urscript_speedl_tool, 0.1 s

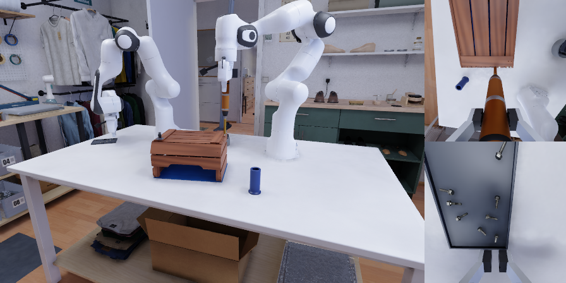R -645 431 1593, 0 100 0, -25 0 97, 9. L 53 98 1091, -2 100 0, 17 0 99, 31. Camera 468, 0 29 96, 100 1 0

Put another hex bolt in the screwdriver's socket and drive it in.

speedl(in_tool([0.025, 0.019, -0.030, 0.00, 0.00, -0.26]), a=5) # right
rq_move(225) # right
speedl(in_tool([-0.001, 0.000, 0.020, 0.00, 0.00, 0.00]), a=5) # left
rq_move(255) # left
